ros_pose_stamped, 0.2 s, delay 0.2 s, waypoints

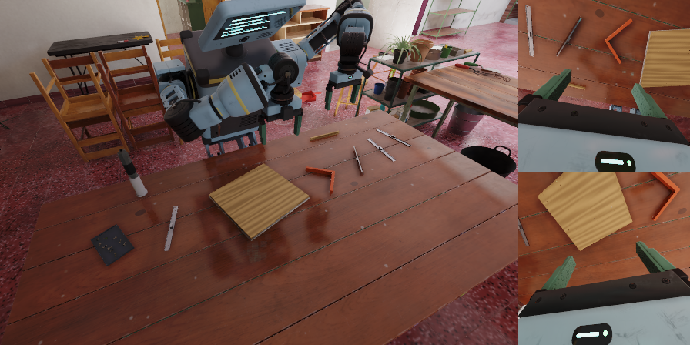R 480 4 332, 0 0 -100, 0 100 0, 110. L 383 319 333, 1 0 -100, 0 -100 0, 110. Base. Camera 1071 -325 766, -69 29 -66, 41 91 -3
right_pose: {position: {x: 0.4804, y: 0.0044, z: 0.3323}, orientation: {x: 0.001, y: 1.000, z: -0.001, w: 0.001}}
right_gripper: {position: 0.1100}
left_pose: {position: {x: 0.3834, y: 0.3187, z: 0.3329}, orientation: {x: -1.000, y: 0.001, z: -0.007, w: 0.001}}
left_gripper: {position: 0.1100}
base: {forward: 0.0000, left: 0.0000, turn_left: 0.000}

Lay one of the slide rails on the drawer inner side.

right_pose: {position: {x: 0.4800, y: 0.0053, z: 0.3324}, orientation: {x: 0.001, y: 1.000, z: -0.002, w: 0.001}}
left_pose: {position: {x: 0.3852, y: 0.3506, z: 0.3329}, orientation: {x: -1.000, y: 0.000, z: 0.000, w: 0.000}}
base: {forward: 0.0003, left: 0.0005, turn_left: 0.000}
